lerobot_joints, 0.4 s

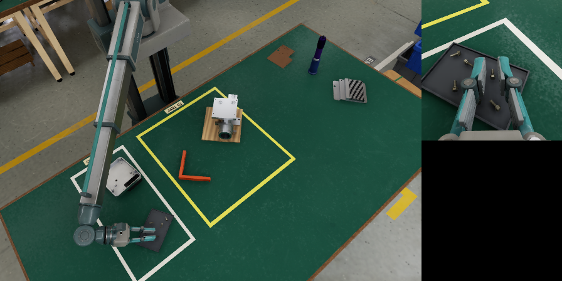R joints 44 77 267 266 63 -97 72, 847 -495 42, 46 79 -41, 87 -50 0, 16. Torso joints 635. Base. Camera 1283 -489 1185, -45 31 -84, 62 78 -5
{"j1.pos": 44.2, "j2.pos": 76.7, "j3.pos": 267.3, "j4.pos": 266.1, "j5.pos": 63.0, "j6.pos": -97.1, "j7.pos": 71.8, "grip.pos": 16, "t1.pos": 635.0, "forward.pos": 0.0, "left.pos": 0.0, "turn_left.pos": 0.0}

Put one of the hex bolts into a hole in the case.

{"j1.pos": 44.2, "j2.pos": 75.6, "j3.pos": 269.2, "j4.pos": 268.0, "j5.pos": 62.9, "j6.pos": -96.5, "j7.pos": 70.9, "grip.pos": 12, "t1.pos": 635.0, "forward.pos": 0.0, "left.pos": 0.2, "turn_left.pos": 0.0}
